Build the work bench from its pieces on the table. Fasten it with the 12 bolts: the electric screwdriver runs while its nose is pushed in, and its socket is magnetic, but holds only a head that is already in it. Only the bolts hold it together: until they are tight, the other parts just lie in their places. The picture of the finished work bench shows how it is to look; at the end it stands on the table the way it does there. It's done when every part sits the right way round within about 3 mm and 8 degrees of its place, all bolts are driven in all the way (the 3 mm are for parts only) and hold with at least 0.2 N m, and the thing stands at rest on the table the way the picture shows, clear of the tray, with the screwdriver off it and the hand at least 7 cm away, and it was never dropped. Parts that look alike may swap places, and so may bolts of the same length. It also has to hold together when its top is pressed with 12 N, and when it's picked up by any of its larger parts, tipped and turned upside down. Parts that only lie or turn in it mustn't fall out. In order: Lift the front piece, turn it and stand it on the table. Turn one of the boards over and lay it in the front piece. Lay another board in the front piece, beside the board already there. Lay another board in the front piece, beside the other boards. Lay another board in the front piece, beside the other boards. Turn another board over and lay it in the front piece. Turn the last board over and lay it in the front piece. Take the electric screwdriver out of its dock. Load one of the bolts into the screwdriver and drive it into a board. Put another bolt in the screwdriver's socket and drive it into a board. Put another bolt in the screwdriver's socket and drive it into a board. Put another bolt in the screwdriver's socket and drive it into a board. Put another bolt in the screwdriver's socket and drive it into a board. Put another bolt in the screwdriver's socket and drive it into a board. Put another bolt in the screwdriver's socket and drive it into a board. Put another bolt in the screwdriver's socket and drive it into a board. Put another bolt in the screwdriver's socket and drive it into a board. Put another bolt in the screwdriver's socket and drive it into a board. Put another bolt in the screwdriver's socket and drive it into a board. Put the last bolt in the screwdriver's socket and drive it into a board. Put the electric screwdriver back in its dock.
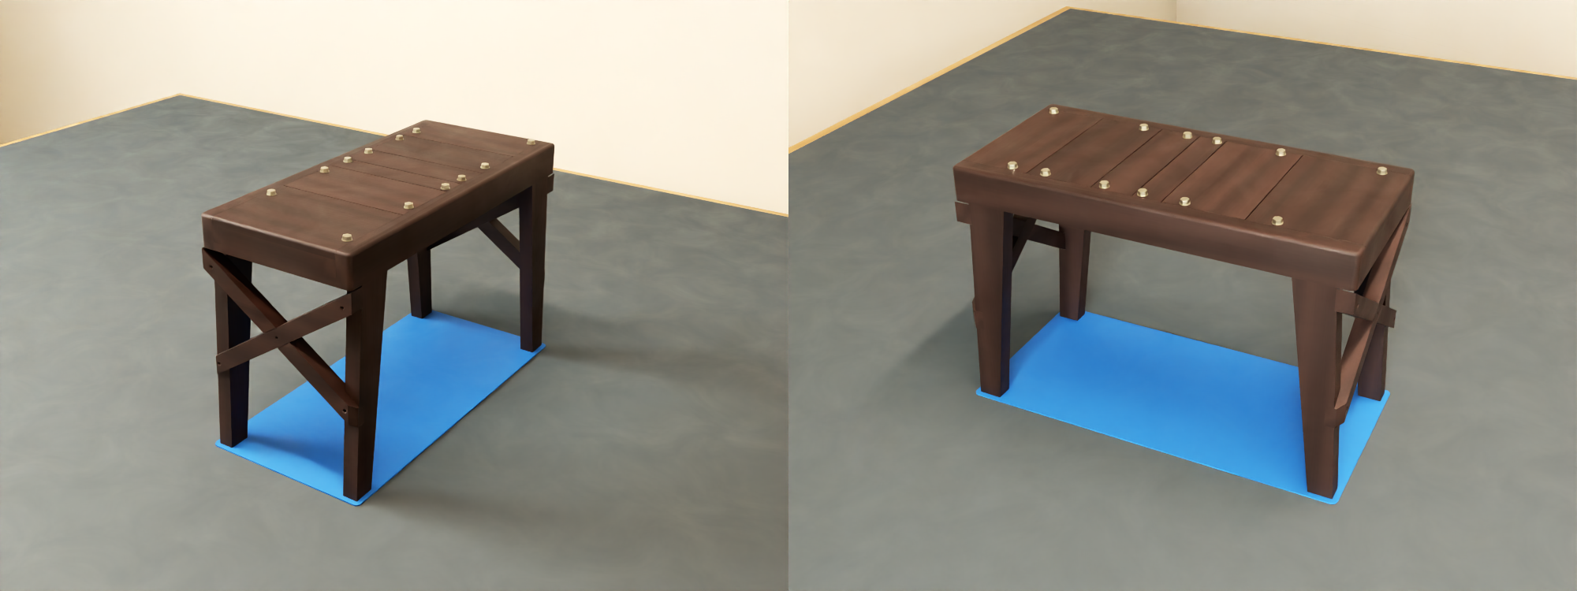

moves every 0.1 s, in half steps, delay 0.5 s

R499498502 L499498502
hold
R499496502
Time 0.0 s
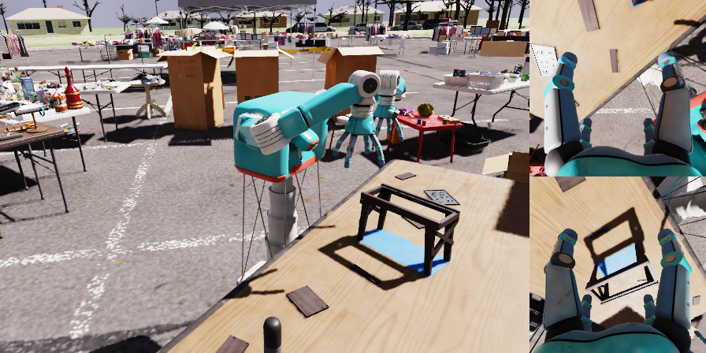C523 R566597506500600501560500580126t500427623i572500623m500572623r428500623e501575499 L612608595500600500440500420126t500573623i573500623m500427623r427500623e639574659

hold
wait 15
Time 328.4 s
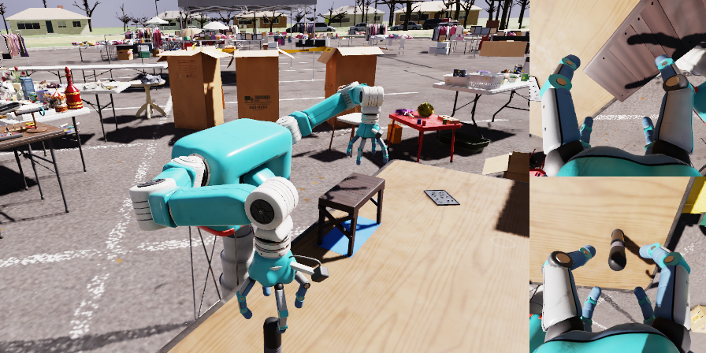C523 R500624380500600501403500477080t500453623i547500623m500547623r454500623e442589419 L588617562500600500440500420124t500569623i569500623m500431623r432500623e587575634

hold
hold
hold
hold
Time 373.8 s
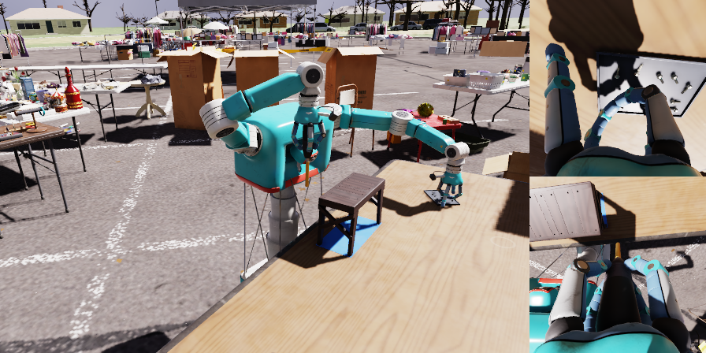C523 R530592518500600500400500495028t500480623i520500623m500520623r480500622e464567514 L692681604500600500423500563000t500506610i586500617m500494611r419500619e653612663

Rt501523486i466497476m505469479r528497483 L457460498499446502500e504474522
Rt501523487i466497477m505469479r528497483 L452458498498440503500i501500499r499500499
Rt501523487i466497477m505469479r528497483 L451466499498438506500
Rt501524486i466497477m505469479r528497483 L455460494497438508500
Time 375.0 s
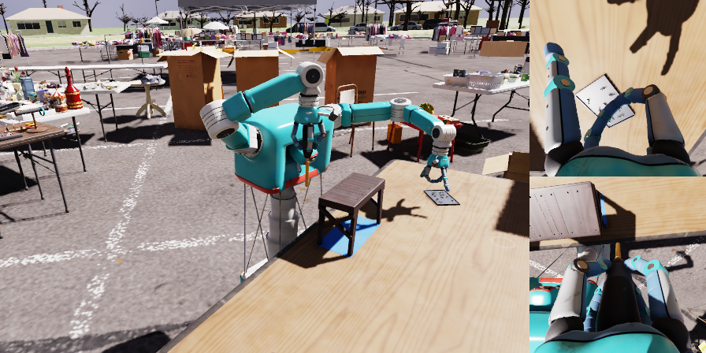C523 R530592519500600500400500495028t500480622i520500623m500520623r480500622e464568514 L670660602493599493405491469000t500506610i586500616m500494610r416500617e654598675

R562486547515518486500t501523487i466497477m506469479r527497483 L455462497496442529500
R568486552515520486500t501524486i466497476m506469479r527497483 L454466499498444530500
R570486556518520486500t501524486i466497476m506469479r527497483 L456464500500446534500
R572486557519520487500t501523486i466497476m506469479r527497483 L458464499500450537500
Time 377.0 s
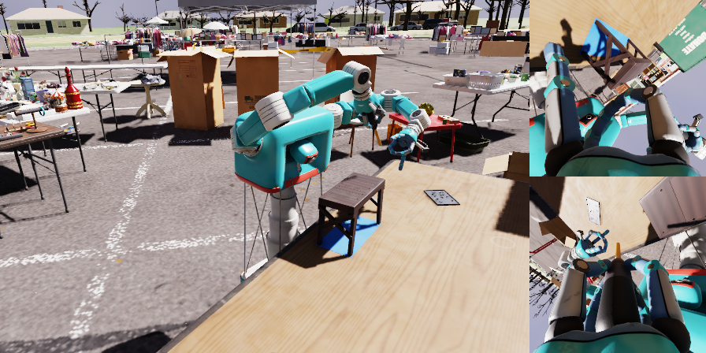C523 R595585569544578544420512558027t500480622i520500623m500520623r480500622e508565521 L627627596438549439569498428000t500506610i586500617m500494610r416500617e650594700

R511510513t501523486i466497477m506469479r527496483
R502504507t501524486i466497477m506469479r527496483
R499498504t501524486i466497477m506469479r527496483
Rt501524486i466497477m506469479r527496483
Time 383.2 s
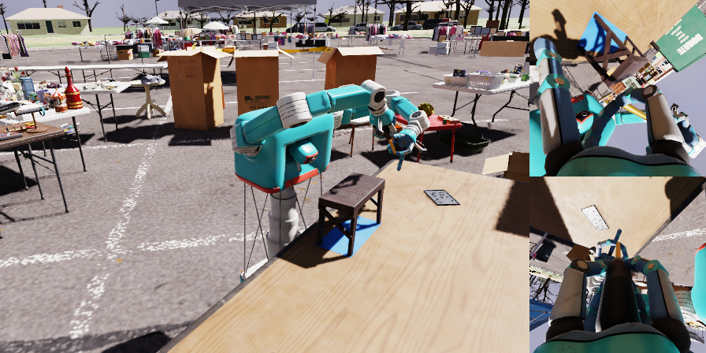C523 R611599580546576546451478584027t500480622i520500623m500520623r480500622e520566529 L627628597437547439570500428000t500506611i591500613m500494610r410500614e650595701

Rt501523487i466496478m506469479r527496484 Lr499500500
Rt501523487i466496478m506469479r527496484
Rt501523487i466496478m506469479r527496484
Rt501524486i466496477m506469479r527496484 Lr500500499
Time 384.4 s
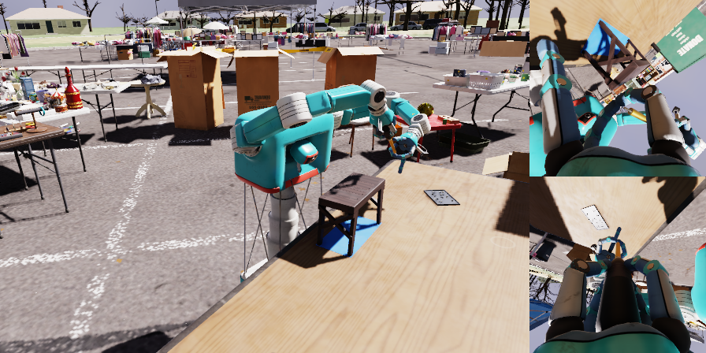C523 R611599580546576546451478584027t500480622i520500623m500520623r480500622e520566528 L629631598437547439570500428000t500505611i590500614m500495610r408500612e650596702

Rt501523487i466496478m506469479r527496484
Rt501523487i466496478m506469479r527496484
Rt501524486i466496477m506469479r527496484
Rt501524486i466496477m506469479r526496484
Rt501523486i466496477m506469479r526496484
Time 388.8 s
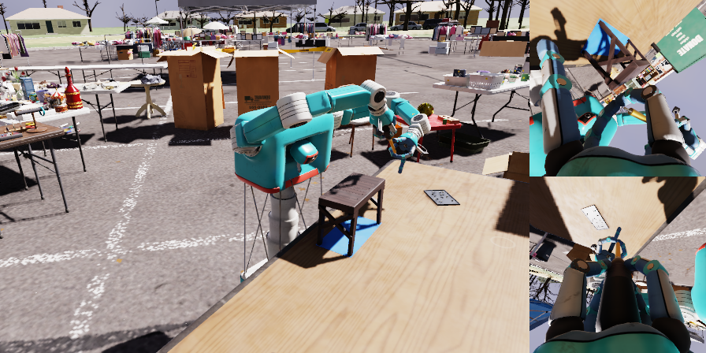C523 R611599580546576546451478584027t500480622i520500623m500520623r480500622e520566528 L629631598437547439570500428000t500505611i590500614m500495610r410500614e650596702

R470470483490496507500t501524486i467496478m506469479r526496484 L511492513502500497500
R469474488483494513500t501523486i467496478m506469479r526496484 L518494516506500495500
R469482495474488518500t501523487i466496478m506469479r526496484 L527498520514502488500
R469490502465484524500t501523486i466496477m506469479r526496484 L535506523524502480500i503500497r497500497
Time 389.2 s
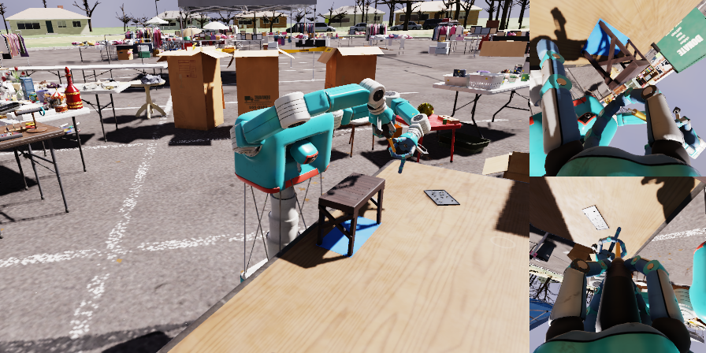C523 R609597578546576546451478584027t500480622i520500623m500520623r480500622e517565527 L629631598437547439570500428000t500505611i590500614m500495610r410500614e650596702

R466496510459478529500t501524486i466496477m506469479r526496484 L545520523533502472500
R462500515456474530500t501524486i467496478m506469479r526496484 L549534521539502467500t500501500m500500501
R458504517460470528500t501523486i467496478m506469479r526496484 L554544522544504463500t500504501i506500495m500496501r497500498
R454508516466466522500t501523486i466496477m506469479r526496484 L556548521544504463500t500503501m500498501
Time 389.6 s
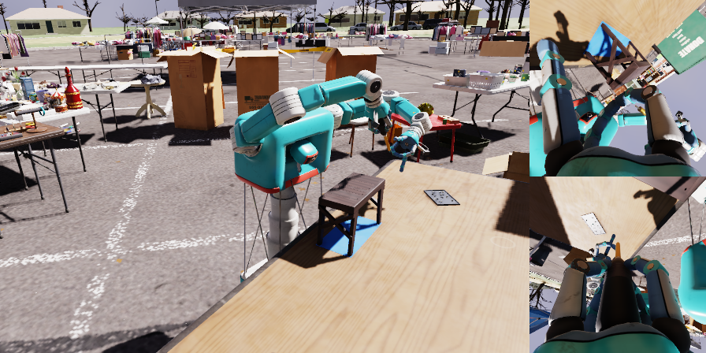C523 R602592574538583540449483584027t500480622i520500623m500520623r480500622e515560529 L632631601438551440570501428000t500505611i590500614m500495610r410500614e649594703

R455512514474468518500t501523486i466496477m506469479r526496484 L558550522543502465500t500505500m500495500r496500497
R459516512482472514500t501524486i466496477m506469479r526496484 L560552524539502467500t500501500m500498500r496500497
R470518508489480509500t501523486i466496477m506469479r526496484 L561554525534502470500t500503500m500496500r496500496
R482516504495488504500t501523487i466496477m506469479r526496484 L561556525529500477500t500501500m500499500
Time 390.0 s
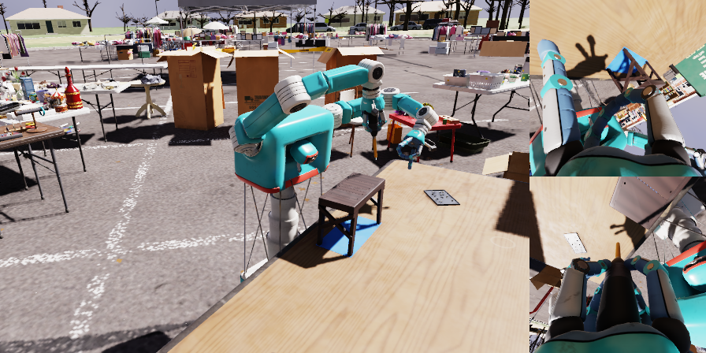C523 R594593576515597517437496577027t500480622i520500623m500520623r480500622e521553540 L643638606451576458569505428000t500506611i590500614m500495611r410500614e651590697

R490512503499494502500t501523487i466496477m506469479r526496484 L561556525524500480500t500502500m500497500r497500497e504510468
R495506504t501523486i466496477m506469479r526496484e498502496 L561556525520502483500r498500498
R498502503t501523486i466496477m506469479r526496484 L560554524515502486500r498500498
Rt501523486i466496477m507469479r526496484 L557556527511500488500
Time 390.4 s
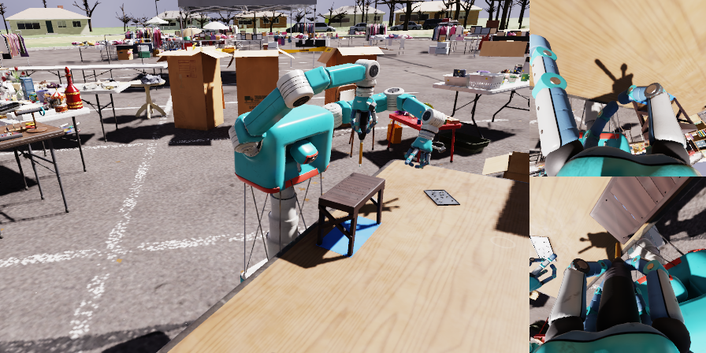C523 R585597578500600501421500561027t500480622i520500623m500521623r480500622e521552543 L656650611472595486569510429005t500510611i596500609m500491611r406500611e652591687

R499498502t501523486i466496477m507469479r526496484 L553552526507498493500r498500498
Rt501523486i466496477m507469479r526496484 L546542519505498496500r498500498
Rt501523486i466496477m507469479r526496484 L533528512502500497500r498500498
Rt501523487i466496477m507469479r526496484 L521516508r498500498
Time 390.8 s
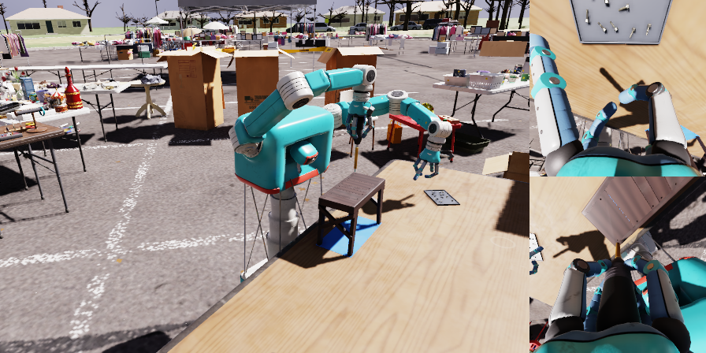C523 R583600578499600499419500558027t500480622i520500623m500520623r480500622e521552542 L670663617485599504570513430010t500512611i596500609m500488611r407500611e653594681

Rt501523487i466496477m507469479r526496484 L510506507
Rt501523486i466496477m507469479r526496484
Rt501523486i466496477m507469479r526496484 L499496502
Rt501523486i466496477m507469479r526496484
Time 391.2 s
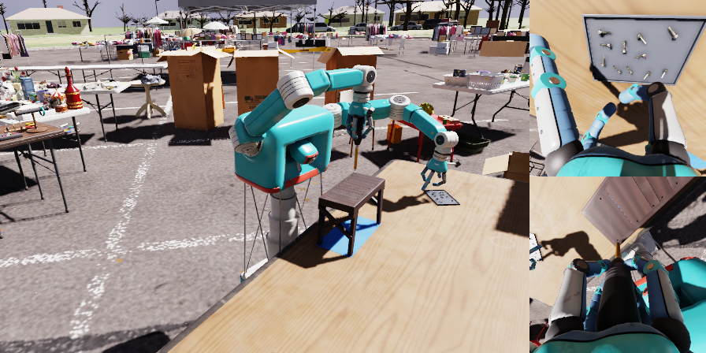C523 R583601578499600500419500558027t500480622i520500623m500520623r480500622e521553542 L682674622489599509572515432011t500512611i596500609m500488611r408500613e654599678

Rt501523487i466496477m507469479r526496484
Rt501523487i466496477m507469479r526496484
Rt501523487i466496477m507469479r526496484
Rt501523486i466496477m507469479r526496484
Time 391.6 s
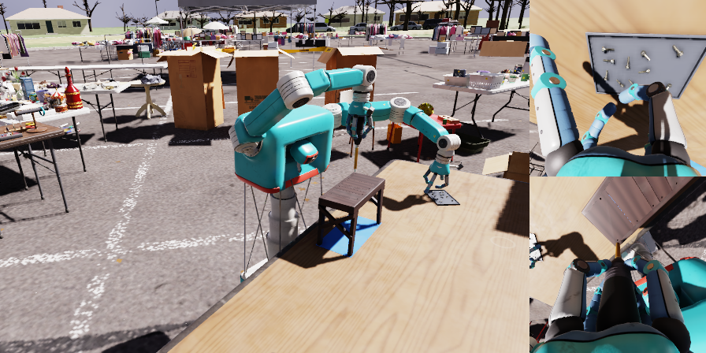C523 R583601578499600500419500558027t500480622i520500623m500520623r480500622e521553542 L684676623489599509572514432011t500512611i596500609m500488611r410500614e654600678

Rt501523486i466496477m507469479r526496484
Rt501523486i466496477m507469479r526496484
Rt501523487i466496477m507469479r526496484
Rt501523487i466496477m507469479r526496484
Rt501523487i466496477m507469479r526496484
R500498497t501523486i466496477m507469479r526496484
R500502493t501523486i466496477m507469479r526496484
R499502494t501523486i466496477m507469479r526496484
R498502499t501523487i466496477m507469479r526496484
R499504502t501523487i466496477m507469479r526496484
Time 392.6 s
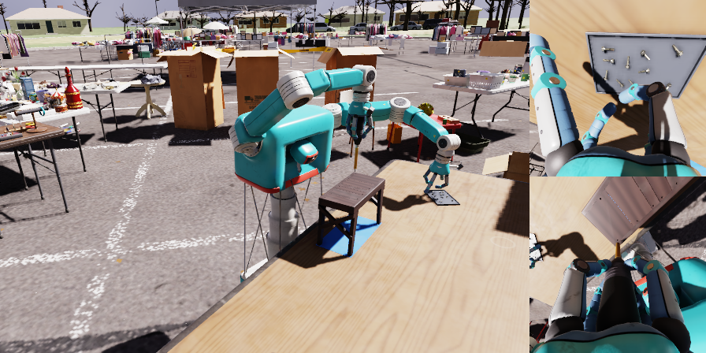C523 R583601578499600500419500558027t500480622i520500623m500520623r480500622e521553542 L684676623489599509572514432011t500512611i596500609m500488611r410500614e654600678

R499504502t501523487i466496477m507469479r526496484
Rt501523486i466496477m507469479r526496484
Rt501523486i466496477m507469479r526496484
Rt501523486i466496477m507469479r526496484
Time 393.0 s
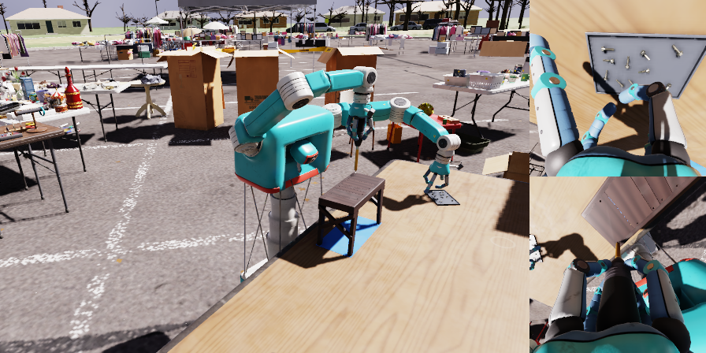C523 R583602577499600500419500558027t500480622i520500623m500520623r480500622e521553541 L684676623489599509572514432011t500512611i596500609m500488611r410500614e654600678

Rt501523486i466496477m507469478r526496484
Rt501523487i466496477m507469479r526496484
Rt501523487i466496477m507469479r526496484
Rt501523486i466496477m507469479r526496484
Rt501523486i466496477m507469479r526496484
Rt501523486i466496477m507469479r526496484
Rt501523486i466496477m507469479r526496484
Rt501523487i466496477m507469479r526496484
Rt501523487i466496477m507469479r526496484
Rt501523486i466496477m507469479r526496484
Rt501523486i466496477m507469479r526496484
Rt501523486i466496477m507469479r526496484
Rt501523487i466496477m507469479r526496484
Rt501523487i466496477m507469479r526496484
Rt501523486i466496477m507469478r526496484
Rt501523486i466496477m507469479r526496484
Rt501523486i466496477m507469479r526496484
Rt501523487i466496477m507469479r526496484
Rt501523487i466496477m507469479r526496484
Rt501523486i466496477m507469479r526496484
Rt501523486i466496477m507469479r526496484
Rt501523486i466496477m507469479r526496484
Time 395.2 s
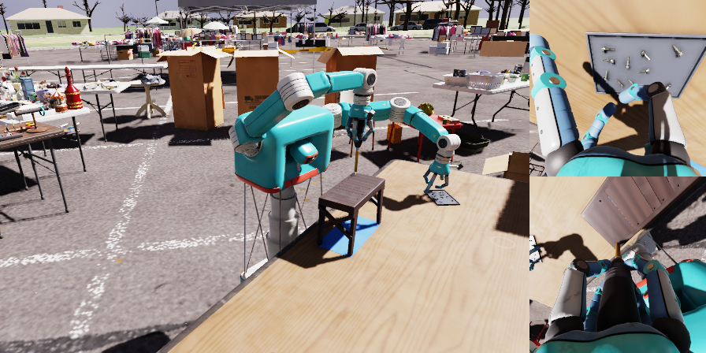C523 R584603577499600500419500558027t500480622i520500623m500521622r480500622e521554541 L684676623489599509572514432011t500512611i596500609m500488611r410500614e654600678

Rt501523487i466496477m507469479r526496484
Rt501523487i466496477m507469479r526496484
Rt501523486i466496477m507469479r526496484
Rt501523486i466496477m507469479r526496484
Rt501523486i466496477m507469479r526496484
Rt501523487i466496477m507469479r526496484
Rt501523487i466496477m507469479r526496484
Rt501523486i466496477m507469479r526496484
Rt501523486i466496477m507469479r526496484
Rt501523486i466496477m507469479r526496484
Rt501523487i466496477m507469479r526496484
Rt501523487i466496477m507469479r526496484
Rt501523486i466496477m507469479r526496484
Rt501523486i466496477m507469479r526496484
Rt501523486i466496477m507469479r526496484 L499498502500502497500
R498498503t501523487i466496477m507469479r526496484 L499504502498506496500
R498502503t501523487i466496477m507469479r526496484 L499510502494514495500
R499504502t501523487i466496477m507469479r526496484 L500520503489524492500
R499504502t501523486i466496477m507469479r526496484 L500526503487528491500
R497504500t501523486i466496477m507469479r526496484 L500528503490526490500
R497504500t501523487i467496478m507469479r526496484 L502526501491518491500
R499508502t501523487i467496478m507469479r526496484 L499522502495510496500
R499508502t501523487i466496477m507469479r526496484 L499516502
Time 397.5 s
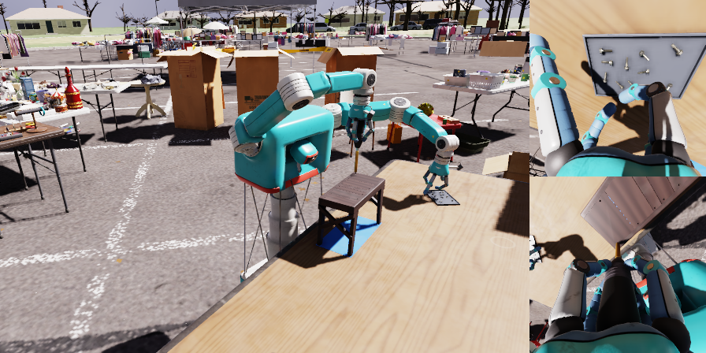C523 R584604577499600500419500558027t500480622i520500623m500521622r480500622e522554540 L684678623493600507566509426011t500512611i596500609m500488611r410500614e654601680

R499508502t501523487i467496478m507469479r526496484 L500510500
Rt501523487i467496478m507469479r526496484 L499506502
R500508500t501523487i467496478m507469479r526496484 L499506502t500501501r495500496
R500508500t501523487i467496478m507469479r526496484
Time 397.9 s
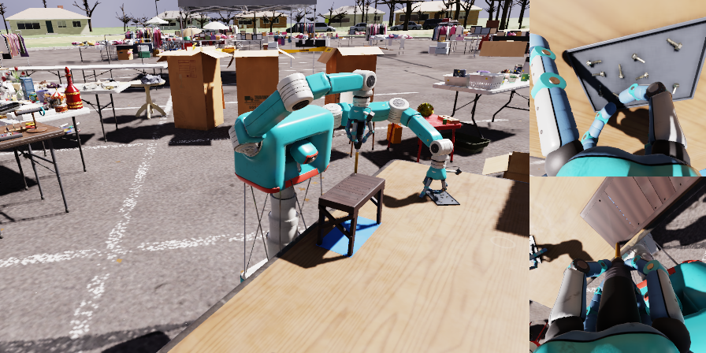C523 R583605577500600499419500558027t500480622i520500623m500520622r480500622e522554540 L684685623500600500554500416011t500512611i596500609m500488611r410500614e654603683

R500508500t501523487i467496478m507469479r526496484 Lt500502502m500499502r495500495
R499508502t501523487i467496478m507469479r526496484 Lr496500496
R499510502t501523487i467496478m507469479r526496484
Rt501523487i467496479m507469479r526496484 Lm500499503
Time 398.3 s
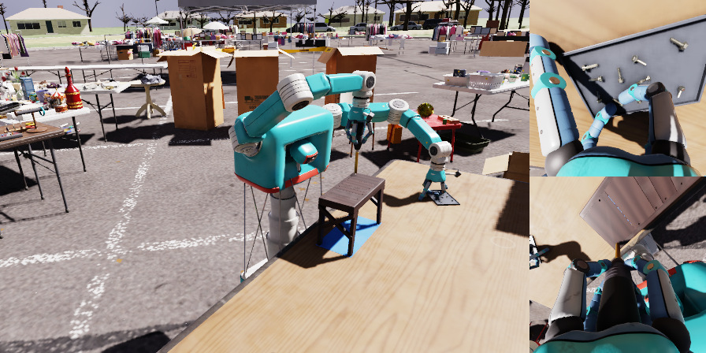C523 R583605577500600499419500558027t500480622i520500623m500520622r480500622e522554540 L684686623500600499553499415009t500511610i596500609m500488610r410500614e654604683

Rt501523487i468496479m507469479r526496484 Lt500503503
Rt501523487i468496479m507469479r526496484 Lm500498503
Rt501523487i467496479m507469479r526496484 Lm500498503
Rt501523487i467496478m507469479r526496484 Lt500503503
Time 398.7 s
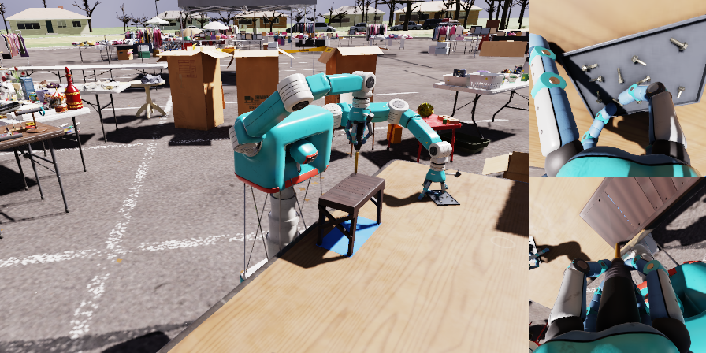C523 R583606577500600499419500558027t500480622i520500623m500520622r480500622e522554540 L684686623500600499553499415009t500511610i596500609m500488610r407500611e654604683

Rt501523487i467496479m507469479r526496484 Lt500501503m500499503r497500497
R500508500t501523487i467496479m507469479r526496484 Lt500497501m500504501
Rt501523487i467496479m507469479r526496484 Lt500496501
Rt501523487i467496479m507469479r526496484 Lt500495500m500505500
